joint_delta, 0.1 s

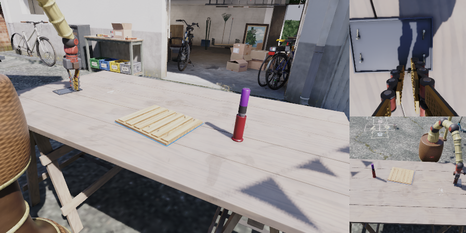R joints -19 46 27 70 9 35 114, 670 245 32, 1 9 -100, 98 -21 -1, 12. Torso joints 265. Base. Camera -214 -897 437, 82 40 -41, 45 -89 4

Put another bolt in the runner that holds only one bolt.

R458549462454341594652500 B500500500
